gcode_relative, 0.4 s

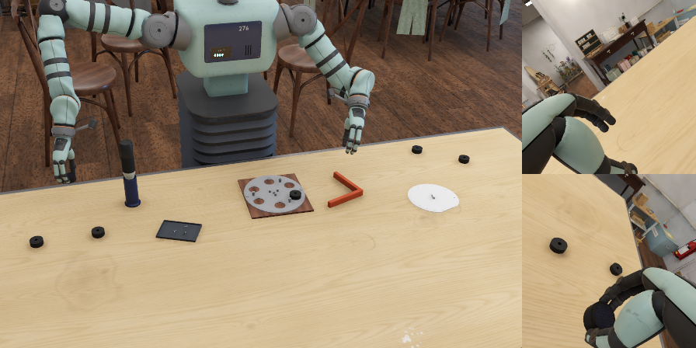R 328 -553 102, 0 11 -99, 87 -49 -6, 30, tips 13 17 104, 20 60 105, 6 60 105. L 530 229 201, 16 -27 -95, -97 14 -21, 50, tips 13 -8 105, 20 -70 105, 6 -71 105. Base. Camera 1901 -444 1050, -81 24 -53, 28 96 2

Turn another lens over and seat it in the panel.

T1 G91 G1 X21.4 Y50.9 Z68.4 A10.8 B0.7 C0.7 S15.2
T2 G91 G1 X7.9 Y-26.9 Z28.5 A-11.2 B-8.5 C-6.7 S50.3
